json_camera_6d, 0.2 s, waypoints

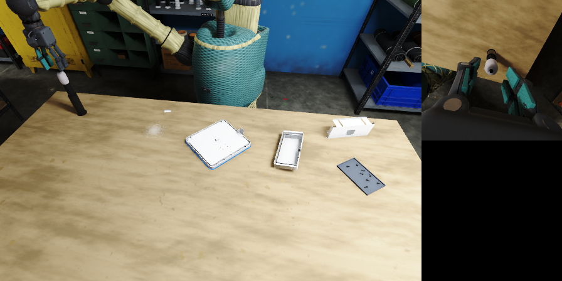R -656 -321 962, 0 68 73, -99 -10 10, 55. Base. Camera 750, -1 -68 -73
{"arm": {"position": [-0.656, -0.321, 0.962], "rotation": [-0.138, 0.726, -0.674, -0.990, -0.099, 0.096], "gripper": 0.055}, "base": [0.000, 0.000, 0.000]}

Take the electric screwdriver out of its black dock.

{"arm": {"position": [-0.657, -0.310, 0.976], "rotation": [-0.138, 0.726, -0.674, -0.990, -0.099, 0.096], "gripper": 0.055}, "base": [0.000, 0.000, 0.000]}
